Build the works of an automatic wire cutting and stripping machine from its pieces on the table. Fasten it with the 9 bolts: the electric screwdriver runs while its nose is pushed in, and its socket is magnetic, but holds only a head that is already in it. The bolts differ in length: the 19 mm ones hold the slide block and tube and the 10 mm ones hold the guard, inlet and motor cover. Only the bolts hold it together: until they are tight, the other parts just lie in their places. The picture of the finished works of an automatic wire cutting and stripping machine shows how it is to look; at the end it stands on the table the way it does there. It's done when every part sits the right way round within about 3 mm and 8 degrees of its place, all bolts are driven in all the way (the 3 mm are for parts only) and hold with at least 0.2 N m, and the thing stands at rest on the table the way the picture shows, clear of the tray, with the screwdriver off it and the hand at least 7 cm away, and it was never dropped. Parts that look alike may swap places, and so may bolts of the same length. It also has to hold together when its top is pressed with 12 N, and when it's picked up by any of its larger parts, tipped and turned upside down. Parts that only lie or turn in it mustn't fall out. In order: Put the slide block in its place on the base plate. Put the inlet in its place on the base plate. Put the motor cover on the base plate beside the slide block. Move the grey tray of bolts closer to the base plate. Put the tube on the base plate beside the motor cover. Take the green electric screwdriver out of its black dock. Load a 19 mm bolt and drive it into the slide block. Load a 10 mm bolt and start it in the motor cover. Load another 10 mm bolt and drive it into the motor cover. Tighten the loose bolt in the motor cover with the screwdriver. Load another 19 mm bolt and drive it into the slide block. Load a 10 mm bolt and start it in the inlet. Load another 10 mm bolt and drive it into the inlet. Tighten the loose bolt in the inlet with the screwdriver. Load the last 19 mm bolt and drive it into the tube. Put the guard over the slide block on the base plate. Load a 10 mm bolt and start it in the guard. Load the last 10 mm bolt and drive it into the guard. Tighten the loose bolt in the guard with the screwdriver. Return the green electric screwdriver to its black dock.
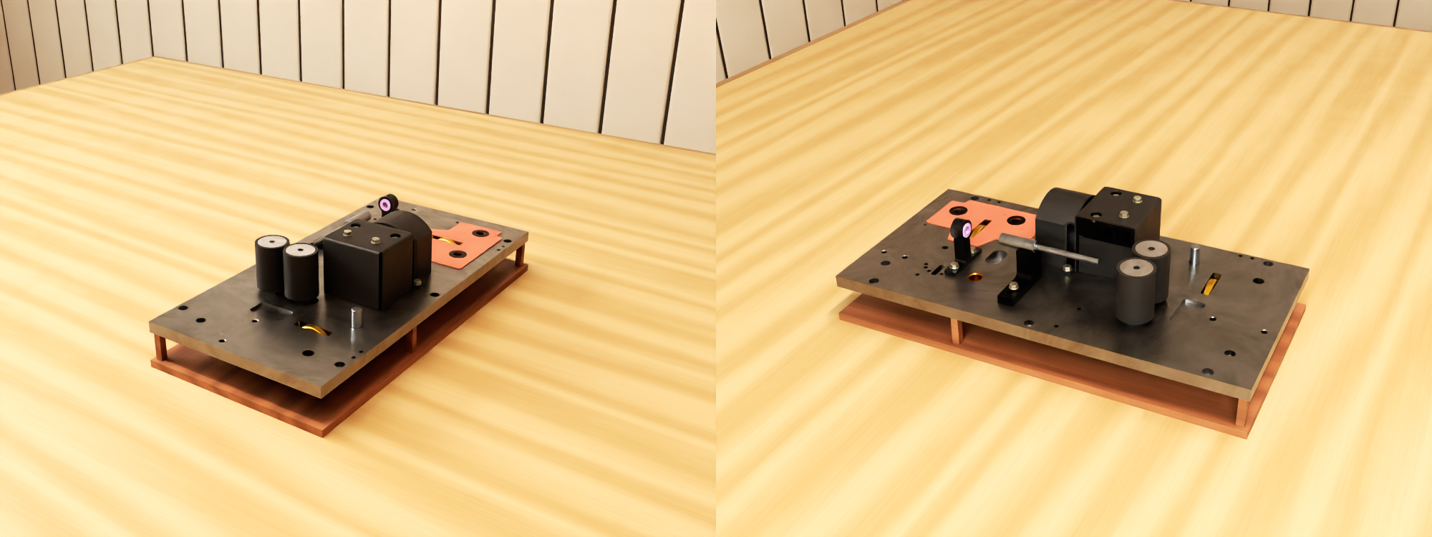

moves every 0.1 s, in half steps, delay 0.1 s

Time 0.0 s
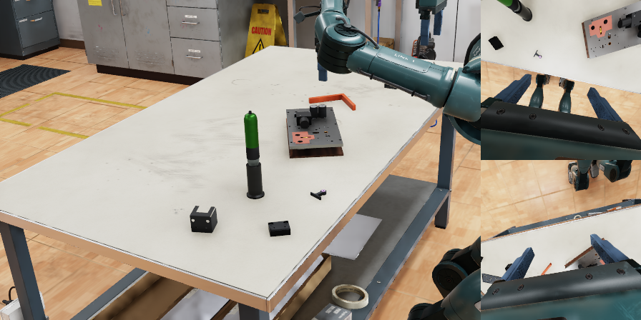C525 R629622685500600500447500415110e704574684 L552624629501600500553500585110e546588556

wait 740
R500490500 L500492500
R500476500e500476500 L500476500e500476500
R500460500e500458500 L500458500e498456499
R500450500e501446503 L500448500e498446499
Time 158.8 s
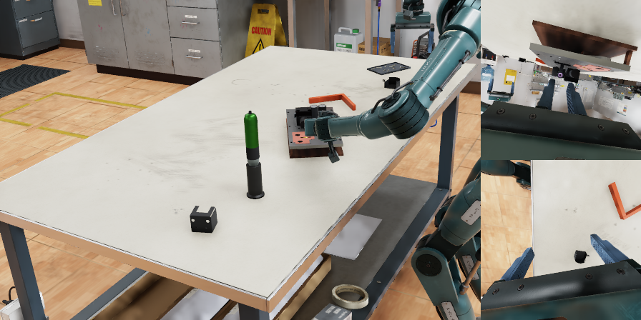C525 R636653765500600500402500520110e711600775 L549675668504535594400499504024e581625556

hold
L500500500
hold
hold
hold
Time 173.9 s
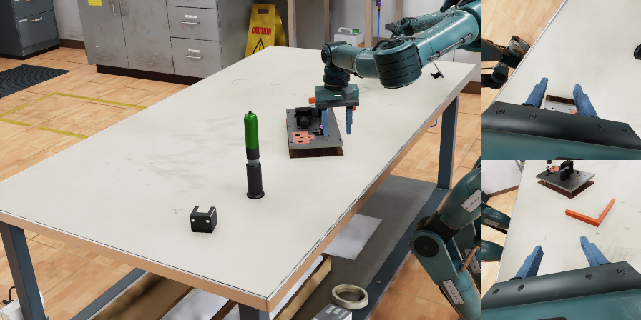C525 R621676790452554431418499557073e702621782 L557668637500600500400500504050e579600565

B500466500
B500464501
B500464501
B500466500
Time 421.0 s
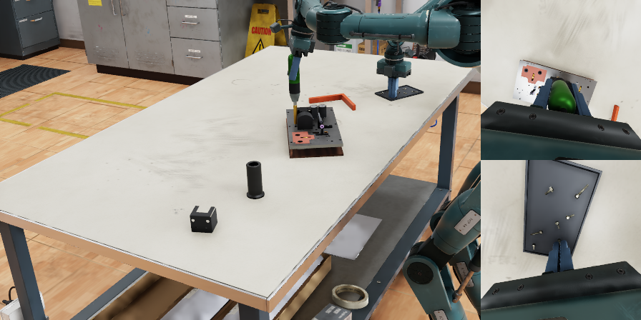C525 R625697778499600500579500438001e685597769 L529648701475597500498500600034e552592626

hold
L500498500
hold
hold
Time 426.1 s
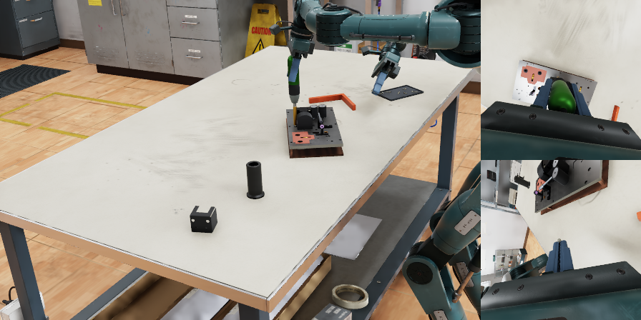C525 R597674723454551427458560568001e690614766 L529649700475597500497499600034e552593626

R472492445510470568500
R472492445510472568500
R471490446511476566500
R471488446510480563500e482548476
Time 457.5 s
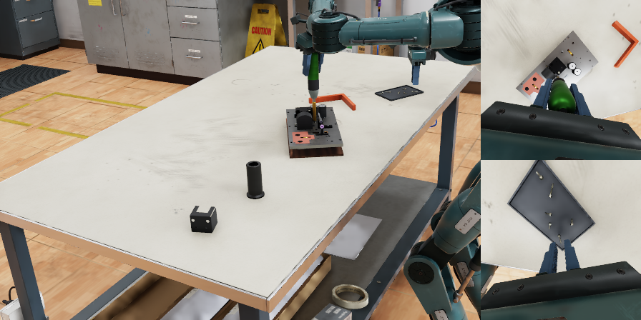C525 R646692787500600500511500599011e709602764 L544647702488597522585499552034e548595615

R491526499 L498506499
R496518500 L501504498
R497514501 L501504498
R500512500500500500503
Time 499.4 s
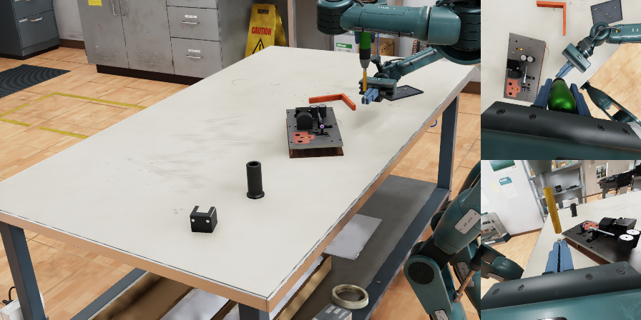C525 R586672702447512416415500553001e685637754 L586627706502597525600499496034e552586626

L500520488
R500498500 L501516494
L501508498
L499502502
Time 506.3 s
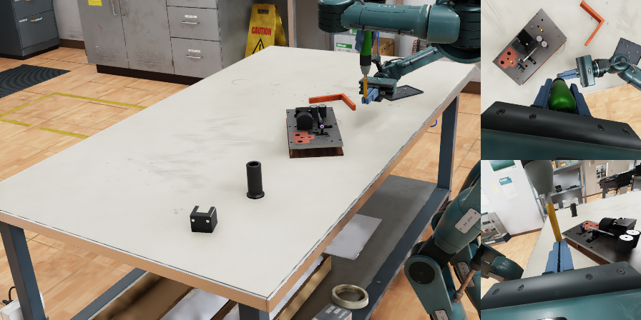C525 R586671702447512416415500553001e685636754 L585630705487597521585500553034e554586629

R500500500500500500508
hold
hold
R503500502 L500494500
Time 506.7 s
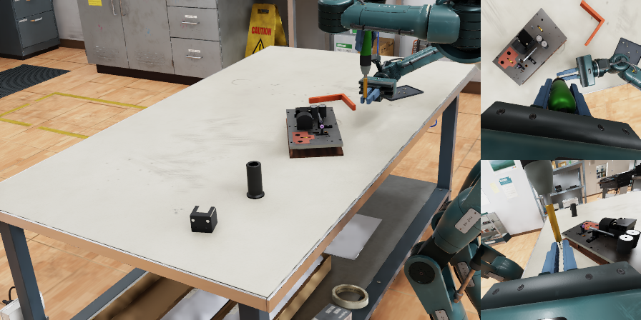C525 R586671702447512416415500553009e685636754 L585630705487597521585500553034e554586629

R512498516 L500482500
R522496533499500495500 L496466500500498500500
R528496544496504475506 L477458500500492500500
R529498549494508455504 L451458502500484500500
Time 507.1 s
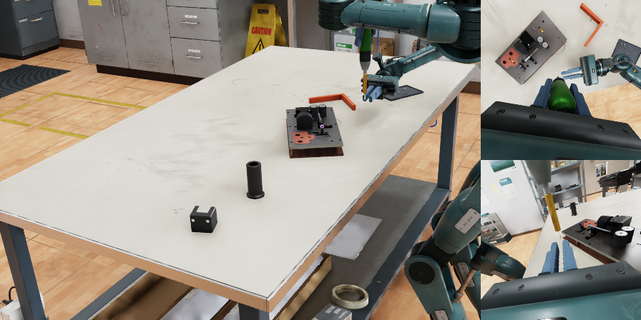C525 R590671709447515416416508554012e688633756 L583625705487597521584500555034e554583629

R529502554494512439500 L423470502498476499500
R532506557491516431500 L404484503500472500500
R533510558492520429500 L400494502500474500500
R532510560492524429503 L402500502500474500500
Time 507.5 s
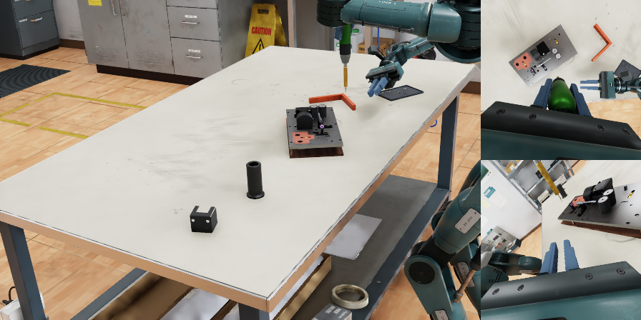C525 R598672722451539422442552563014e693620762 L561621706484597517570499571034e552581625

R530508561492530429500 L412506500500476500500
R530510561493534432500 L420512498502478501500
R530512561494538434500 L423518497501478503500
R531512559496540435500 L425522498499480502500
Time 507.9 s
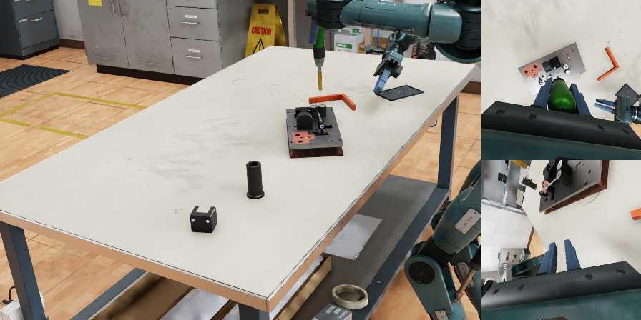C525 R603674734456557431486572568016e695610766 L545624706481597515558499581034e551582623

R533512558497544436500 L433526501500480500500
R536512558500546440504 L442528501502482501500
R536510558501550443500 L462530501502488501500
R532506557502552444503 L483530502
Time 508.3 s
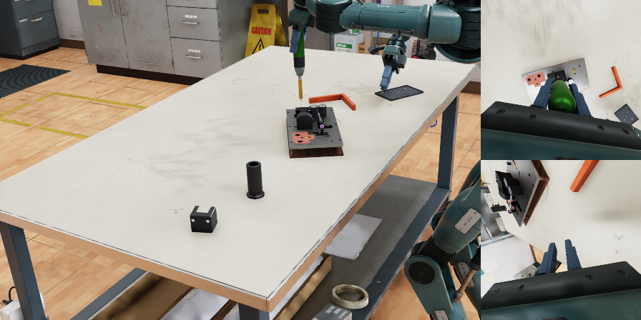C525 R611677747464575444542566562020e698604767 L533630706479597512548499588034e552586624

R533506558503556446500 L495518501
R533508558505558450500
R532508557508560454500
R531508559509562457503e498480503
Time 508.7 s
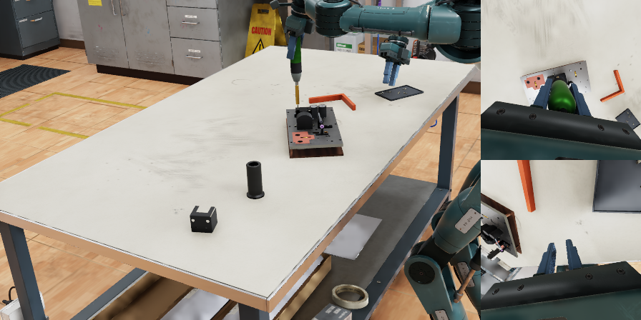C525 R618678760475589461584540536021e699600767 L532633706479597512548499588034e552587625

R530510556511564460500
R530512556515564462500 L500498500
R532514553517566466500
R532514553518568469500
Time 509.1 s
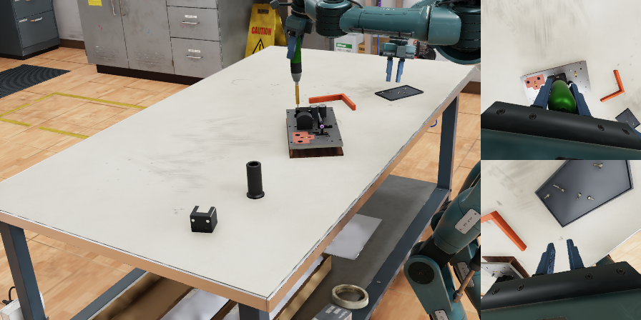C525 R625681773488598483599509486024e699597767 L532633706479597513548499588034e552587625

R530516552519566474500
R526518547519562479505
R520520534516548484500
R514520520512530491500
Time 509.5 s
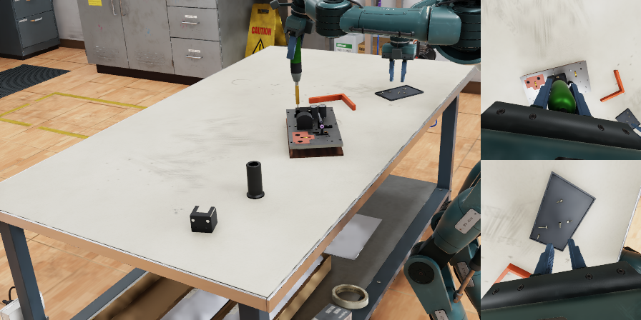C525 R630685782499600498586500449029e697597768 L532633706479597512548499588034e552587625

R507514508506514497497
hold
hold
hold
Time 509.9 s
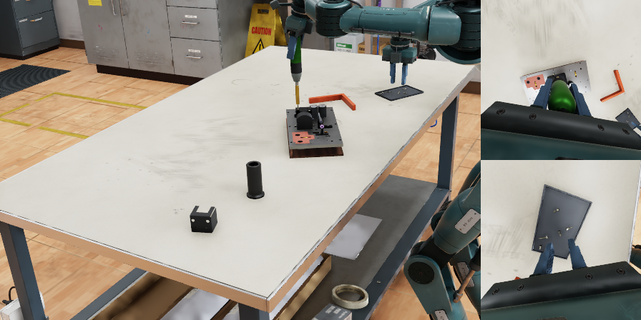C525 R631686783499600500584501446028e696598768 L532633706479597512548499588034e552587625

hold
hold
hold
hold
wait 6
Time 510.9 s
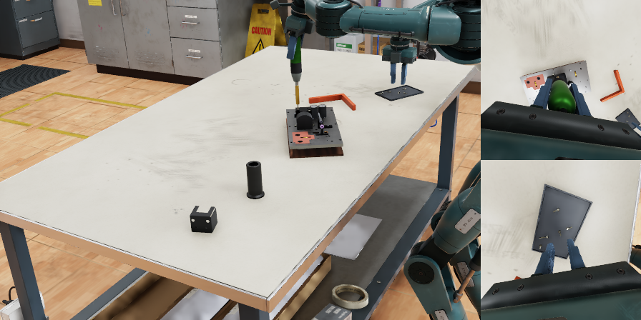C525 R631686783499600500584501446026e696598768 L532633706479597512548499588034e552587625

hold
hold
hold
hold
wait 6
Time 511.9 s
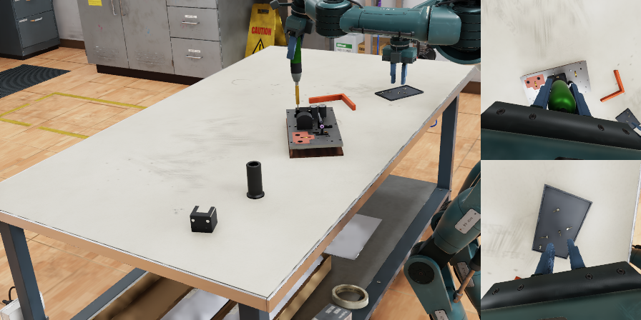C525 R631686783499600500584501446026e696598768 L532633706479597512548499588034e552587625

hold
hold
hold
hold
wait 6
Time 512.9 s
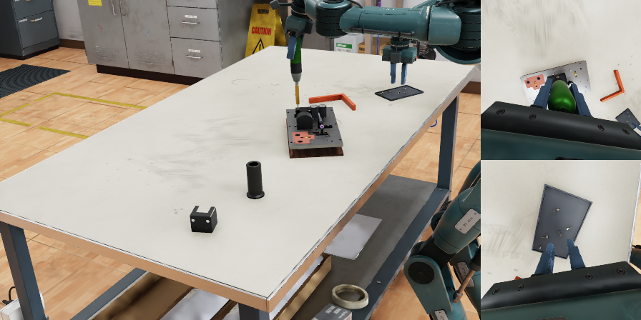C525 R631686783499600500584501446026e696598768 L532633706479597512548499588034e552587625

hold
hold
hold
hold
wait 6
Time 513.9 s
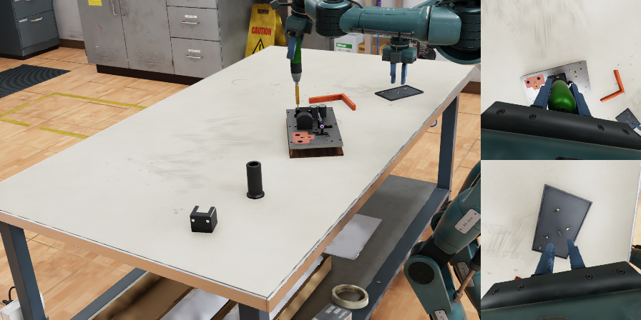C525 R631686783499600500584501446026e696598768 L532633706479597512548499588034e552587625

hold
hold
hold
hold
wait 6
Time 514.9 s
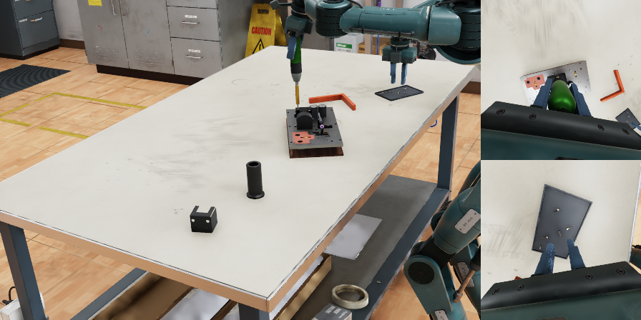C525 R631686783499600500584501446026e696598768 L532633706479597512548499588034e552587625

hold
hold
hold
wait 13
R500504500500500500492
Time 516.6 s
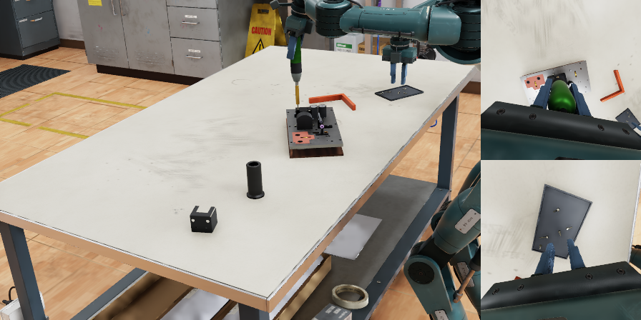C525 R631686783499600500584501446026e696598768 L532633706479597512548499588034e552587625

R502520501 L502504501
R502536501500500500490 L502510501
R502542501 L502510501
R502536501 L500506500
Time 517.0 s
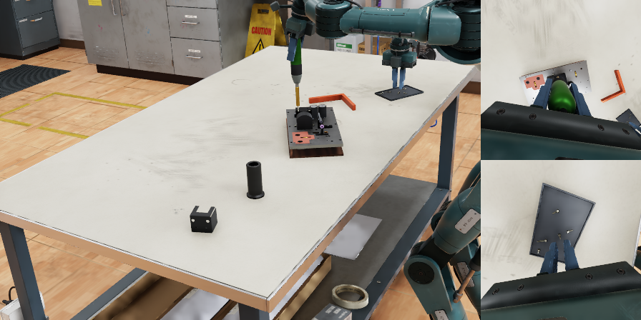C525 R631694783499600500584501446013e694600768 L532635706479597512548499588034e552588625

R503528499e486504501
R501522498
hold
R500504500500502500487
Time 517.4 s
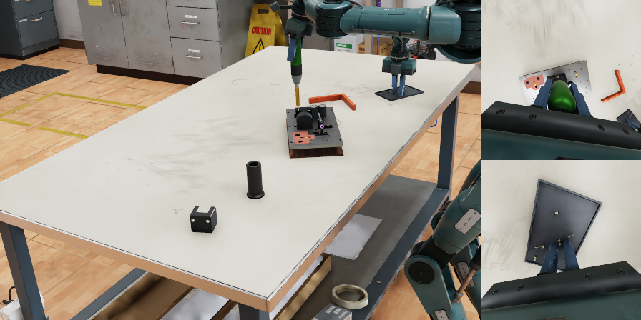C525 R631697783499600500584501446013e692601768 L532635706479597513548499588034e552588625

hold
R499504502500500500500
hold
hold
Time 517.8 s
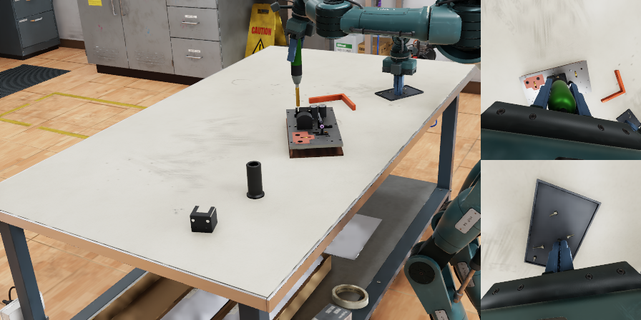C525 R631697783500600500584500445001e692601768 L532635706479597513548499588034e552588625

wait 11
R500502500
hold
hold
hold
hold
hold
hold
hold
L499498502
L499494502
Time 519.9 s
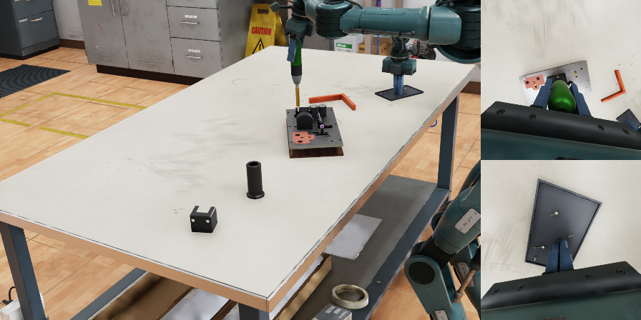C525 R631697783500600500584501445001e692601768 L532635706479597512548499588034e552588625

hold
hold
L500498500
L498502499
hold
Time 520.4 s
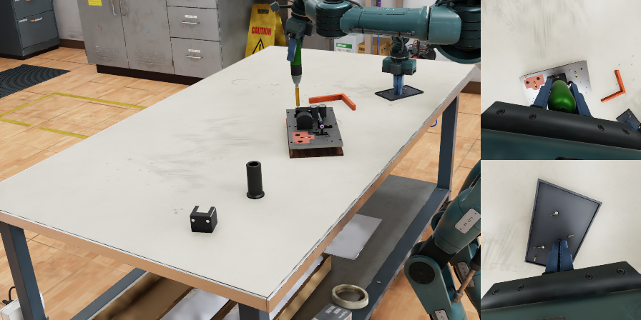C525 R631697783500600500584500445001e692601768 L532635706479597512548499588034e552588625

hold
hold
L500498500499498502500
hold
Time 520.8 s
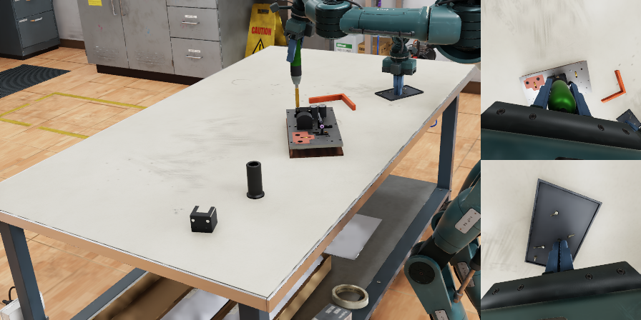C525 R631697783500600500584500445001e692601768 L531635706479597512547499588034e552588625

hold
hold
hold
hold
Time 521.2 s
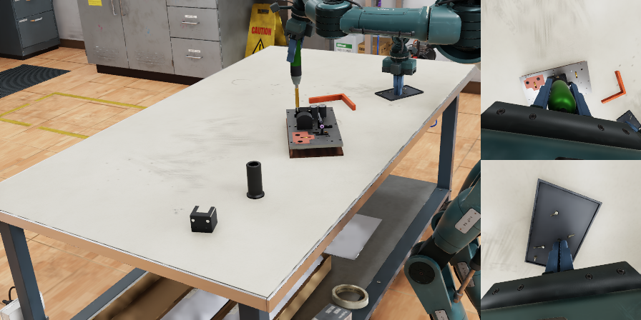C525 R631697783500600500584500445001e692601768 L531635706478597512547499588034e552588625

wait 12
R500496500
R499478502 L502504501
R497458501497496501500 L502508501
R492450491494482503500 L503510499
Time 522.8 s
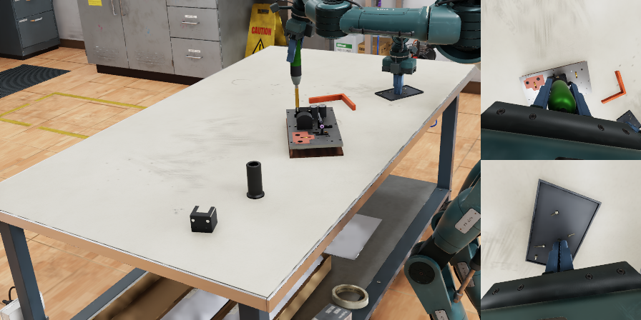C525 R631694783499600500584500446001e694599768 L532636706478597512547500588034e552588625

R488454477488466509500 L501508498
R481466464484448516500 L500508500
R476476454481436521500 L500508500
R472482447481430526500 L500508500
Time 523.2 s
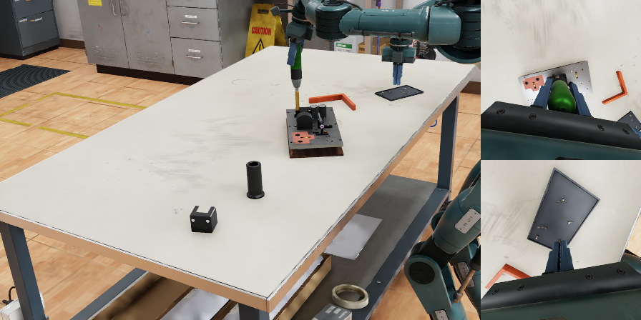C525 R628685777492599489596505473001e697597768 L532638706478597512547500588034e552589625

R470482444482430531500 L500512500
R467484442486432533500
R465486441488432537500
R465486441489434540500
